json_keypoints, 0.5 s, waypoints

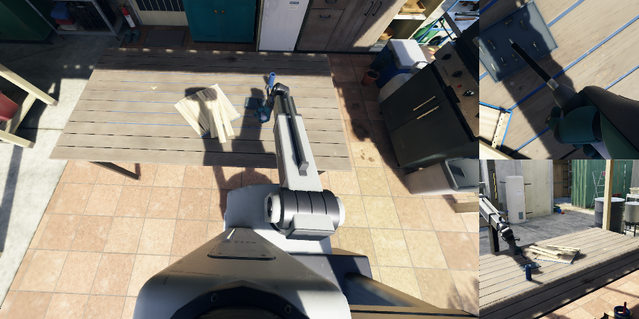R 602 107 66, -22 85 -49, 6 -48 -87, 0, tips 35 65 102, 19 32 74, 5 28 74, -8 26 69, -20 27 70. Base. Camera 10 173 884, 36 1 -93, 3 -100 0
{"arm": {"points": [628.3, 5.7, 124.3, 601.2, 112.1, 74.8, 602.4, 102.4, 57.3], "thumb": [35.2, 65.2, 101.9], "index": [18.5, 31.9, 74.4], "middle": [5.4, 28.3, 74.4], "ring": [-8.2, 25.8, 69.3], "little": [-20.0, 27.2, 69.8]}, "base": [0.0, 0.0, 0.000]}

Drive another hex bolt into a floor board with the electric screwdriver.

{"arm": {"points": [618.9, -4.3, 102.4, 624.3, 113.3, 77.3, 622.0, 107.6, 58.3], "thumb": [34.5, 68.1, 100.1], "index": [19.1, 31.5, 72.6], "middle": [5.5, 28.6, 73.5], "ring": [-8.4, 28.8, 54.3], "little": [-18.0, 28.2, 49.8]}, "base": [0.0, -0.1, 0.000]}
